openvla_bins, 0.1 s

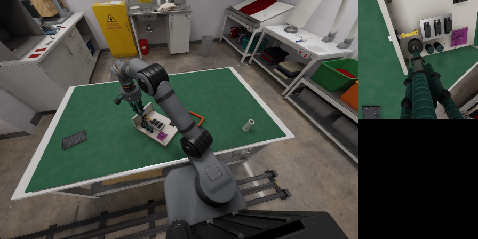R -260 -47 788, 2 61 79, 100 2 -3, 30. Base. Camera 770, 0 -60 -80

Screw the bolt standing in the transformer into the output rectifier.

128 128 128 128 128 128 2 128 128 128
